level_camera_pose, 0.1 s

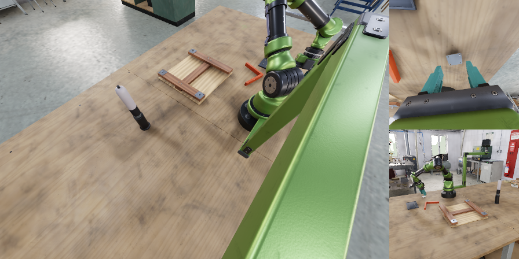R 497 475 523, -15 94 -32, 91 0 -42, 57. Camera 527, 0 88 47, 100 0 0
R624619381485594468591500458057

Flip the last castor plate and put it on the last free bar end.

R625619381485594468591500458051
